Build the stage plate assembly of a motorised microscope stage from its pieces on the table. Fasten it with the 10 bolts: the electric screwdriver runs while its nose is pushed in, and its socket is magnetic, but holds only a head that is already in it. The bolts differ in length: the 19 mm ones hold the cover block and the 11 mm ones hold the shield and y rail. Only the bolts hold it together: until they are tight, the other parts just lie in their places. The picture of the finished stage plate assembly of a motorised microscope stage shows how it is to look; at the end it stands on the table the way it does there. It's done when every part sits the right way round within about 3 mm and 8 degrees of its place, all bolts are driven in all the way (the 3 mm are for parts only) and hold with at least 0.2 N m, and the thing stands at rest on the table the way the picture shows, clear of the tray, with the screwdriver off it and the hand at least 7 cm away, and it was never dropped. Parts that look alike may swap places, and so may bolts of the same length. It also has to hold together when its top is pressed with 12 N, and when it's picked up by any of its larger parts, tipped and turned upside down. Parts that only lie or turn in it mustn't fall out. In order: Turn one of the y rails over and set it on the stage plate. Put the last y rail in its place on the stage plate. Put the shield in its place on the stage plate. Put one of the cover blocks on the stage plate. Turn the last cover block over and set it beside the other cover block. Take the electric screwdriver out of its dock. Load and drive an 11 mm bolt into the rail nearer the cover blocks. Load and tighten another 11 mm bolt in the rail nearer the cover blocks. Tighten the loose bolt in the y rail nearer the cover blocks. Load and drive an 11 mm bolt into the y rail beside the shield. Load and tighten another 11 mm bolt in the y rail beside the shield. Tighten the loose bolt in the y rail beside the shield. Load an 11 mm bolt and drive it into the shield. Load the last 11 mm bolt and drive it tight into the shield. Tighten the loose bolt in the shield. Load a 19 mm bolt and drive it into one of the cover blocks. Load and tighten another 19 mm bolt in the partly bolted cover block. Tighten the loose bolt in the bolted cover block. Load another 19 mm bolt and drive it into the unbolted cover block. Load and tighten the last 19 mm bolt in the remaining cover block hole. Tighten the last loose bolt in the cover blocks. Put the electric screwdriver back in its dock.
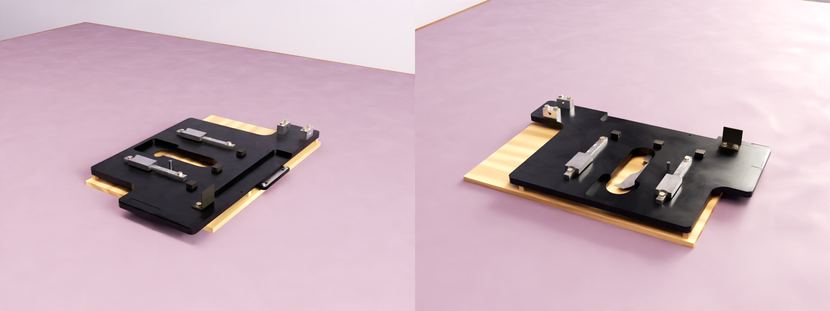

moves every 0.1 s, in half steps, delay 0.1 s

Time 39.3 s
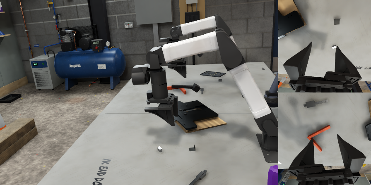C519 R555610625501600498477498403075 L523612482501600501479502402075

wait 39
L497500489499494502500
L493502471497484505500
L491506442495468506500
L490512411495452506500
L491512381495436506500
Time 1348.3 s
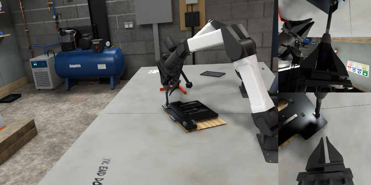C519 R525623587464580452407476529011 L522597572451559564426509434030

hold
hold
hold
hold
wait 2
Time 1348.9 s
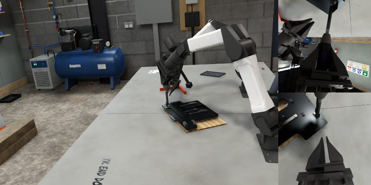C519 R525623587464580452407476529011 L522597572451559564426509434030

hold
hold
hold
hold
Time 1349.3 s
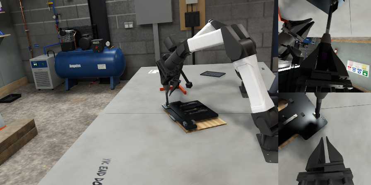C519 R525623587464580452407476529011 L522597572451559564426509434030

hold
hold
hold
hold
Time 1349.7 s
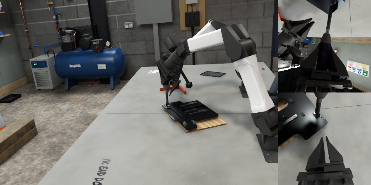C519 R525623587464580452407476529011 L522597572451559564426509434030

hold
hold
hold
hold
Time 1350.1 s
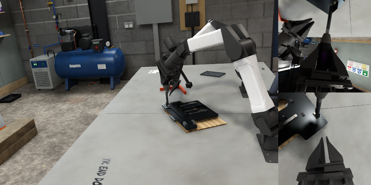C519 R525623587464580452407476529011 L522597572451559564426509434030

hold
hold
hold
hold
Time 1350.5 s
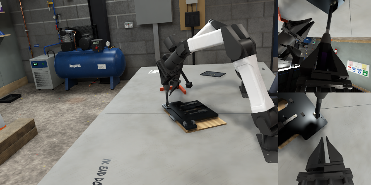C519 R525623587464580452407476529011 L522597572451559564426509434030

hold
hold
hold
hold
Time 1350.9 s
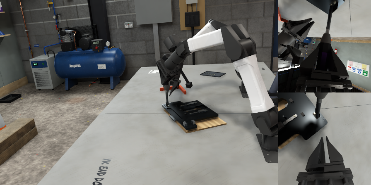C519 R525623587464580452407476529011 L522597572451559564426509434030

hold
hold
hold
hold
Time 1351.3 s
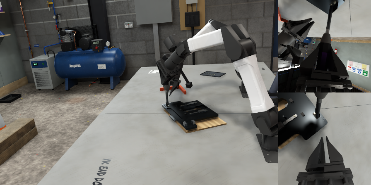C519 R525623587464580452407476529011 L522597572451559564426509434030

hold
hold
hold
hold
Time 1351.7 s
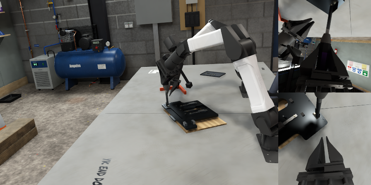C519 R525623587464580452407476529011 L522597572451559564426509434030

hold
hold
hold
hold
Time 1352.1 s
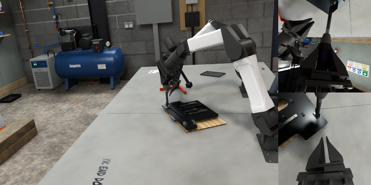C519 R525623587464580452407476529011 L522597572451559564426509434030

hold
hold
hold
hold
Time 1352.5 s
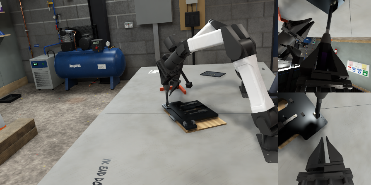C519 R525623587464580452407476529011 L522597572451559564426509434030

hold
hold
hold
hold
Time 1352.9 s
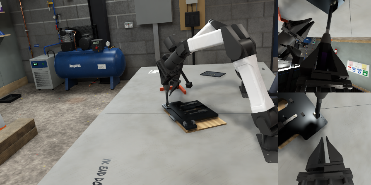C519 R525623587464580452407476529011 L522597572451559564426509434030

hold
hold
hold
hold
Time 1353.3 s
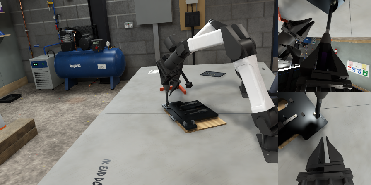C519 R525623587464580452407476529011 L522597572451559564426509434030

L485480521
L493494512503500503500
L504514499497500497500
L516548483486500489500
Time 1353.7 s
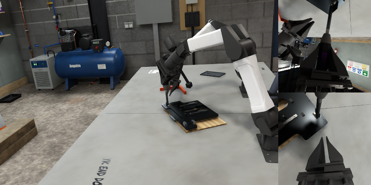C519 R525623587464580452407476529011 L522597572451559564425509434030

L529588464473500481500
L536614454465500475500
L542636444460500470500
L543642441459500468500
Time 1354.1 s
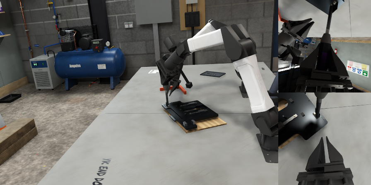C519 R525623587464580452407476529011 L523598572451560563425509434030

L543642441
L543638441
hold
hold
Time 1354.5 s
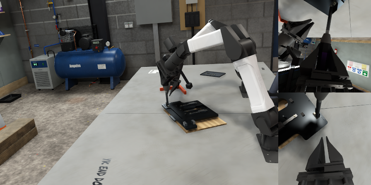C519 R525623587464580452407476529011 L522599571451560563426509434030

L542632444460500470500
L528592462473500479500
L511540486487500491500
L499498504500500500500
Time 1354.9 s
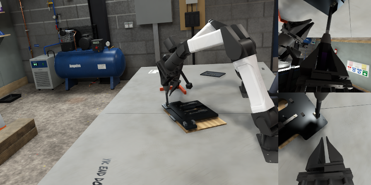C519 R525623587464580452407476529011 L522599571451560563426509434030

L488462516511500509500
L485452519516500510500
L485454519
hold
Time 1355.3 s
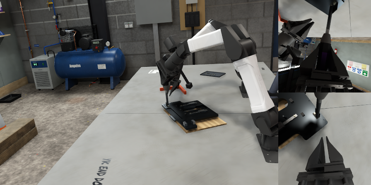C519 R525623587464580452407476529011 L522598571451559564426509434030

L487458521514502511500
hold
hold
hold
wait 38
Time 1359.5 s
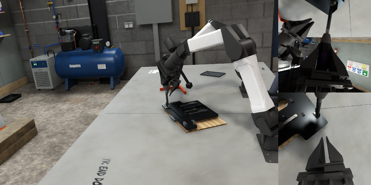C519 R525623587464580452407476529011 L522598571451559564426509434030

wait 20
L491478513508500506500
L498508501500500500500
L506544486489500491500
L518582470476500482500
L529610458468500476500
L536632447460500470500
L540642444457500469500
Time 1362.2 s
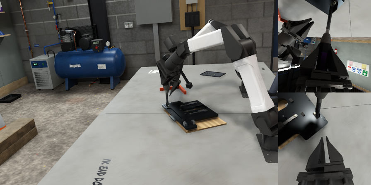C519 R526623587464580452407476529011 L522598571451560563426509434030

L541642442
L541638442
L541638442
hold
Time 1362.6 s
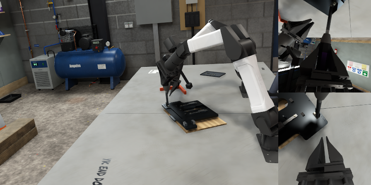C519 R526623587464580452407476529011 L522599571451560563426509434030

hold
L543636441
hold
L543636443
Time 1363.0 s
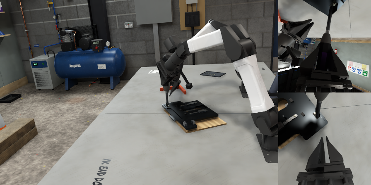C519 R526623587464580452407476529011 L522600571451560563426509434030

L543636443
L543636441
L543638441
hold
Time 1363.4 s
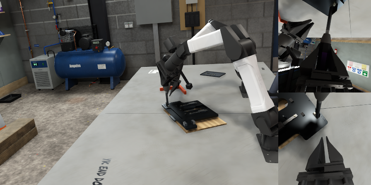C519 R526624587464580452407476529011 L523600571451560563426509434030

hold
hold
hold
hold
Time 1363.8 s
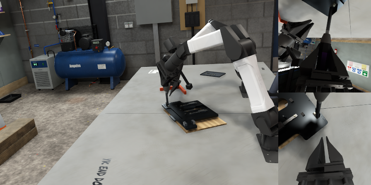C519 R526624587464580452407476529011 L523600571451560563426509434030

hold
hold
hold
hold
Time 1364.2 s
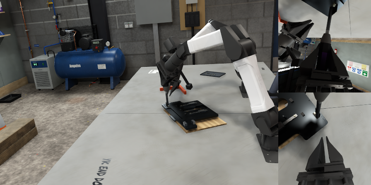C519 R526624587464580452407476529011 L523600571451560563426509434030

hold
hold
hold
L530600455470500478500
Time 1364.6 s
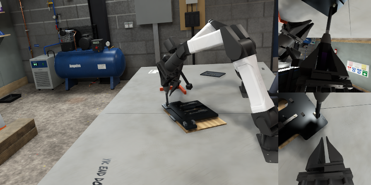C519 R526624587464580452407476529011 L523600571451560563426509434030

L511546480484502490500
L498498499498502501500
L490458516511502509500
L485442521514502512500
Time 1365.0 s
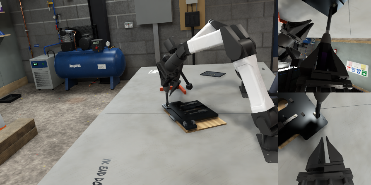C519 R526624587464580452407476529011 L522600571451560563426509433030

L486446523
hold
L485450521
hold
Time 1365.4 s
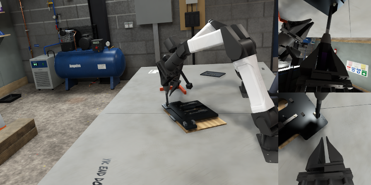C519 R526624587464580452407476529011 L522599571450559563426509433030

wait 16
L487440521514502511500
L490416522516504512500
L490396522
L487378519514504511500
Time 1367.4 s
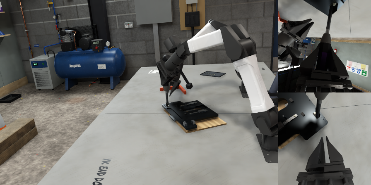C519 R526624587464580452407476529011 L522598571450559563426510433030

L488366510514504512500
L496370495520504519500
L507410481520506519500
L517450472515506516500
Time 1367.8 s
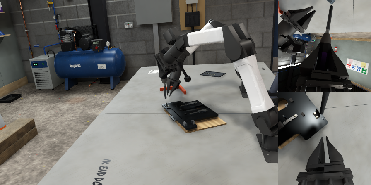C519 R526624587464580452407476529011 L520587573449556565426510433030

L515464479
L501458496
L489446512
hold
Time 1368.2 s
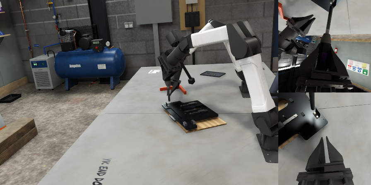C519 R526624587464580452407476529011 L524592568450558564425509434030

hold
hold
hold
hold
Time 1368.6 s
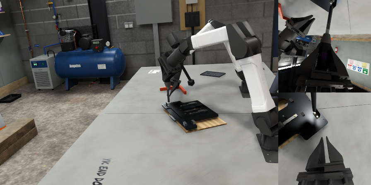C519 R526624587464580452407476529011 L524592568449557565425509434030

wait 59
L489440512517504516500
L486462517512502513500
L483478520509502510500
L484482522
L484482522507502510500
L484484522
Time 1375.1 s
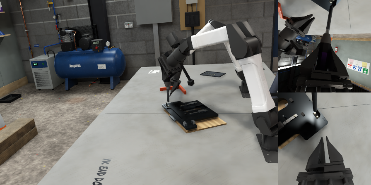C519 R526624587464580452407476529011 L524592568449557565425508434030

L483484520
L483482520507502510500
L483480520
L481480520
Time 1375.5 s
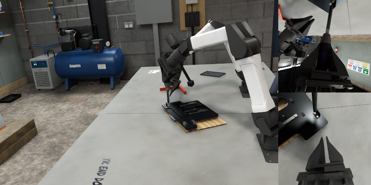C519 R526624587464580452407476529011 L524594569450558565425508435030

L481482520
L481484520507502510500
L483482520
L482482518
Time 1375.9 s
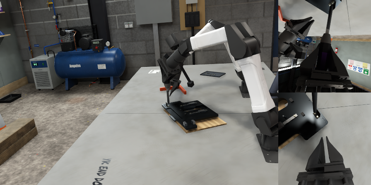C519 R526624587464580452407476529011 L524595569450558564425507435030

L480482518507502510500
L480482518
L483484520
L483482520
hold
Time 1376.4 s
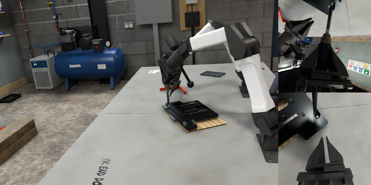C519 R526624587464580452407476529011 L523596569450559564424507435030

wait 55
L485480519509500508500
L485484521
L485486519
L482488518508500506500
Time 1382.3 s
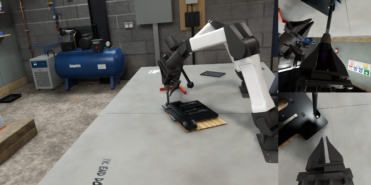C519 R526624587464580452407476529011 L524597569451559564424507435030

L482486518
hold
hold
hold
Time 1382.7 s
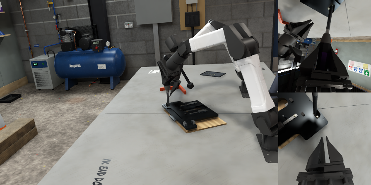C519 R526624587464580452407476529011 L523598569451560563425507435030

hold
hold
hold
hold
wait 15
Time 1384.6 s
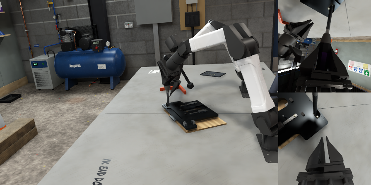C519 R526624587464580452407476529011 L523598569451560563425507435030

hold
hold
hold
hold
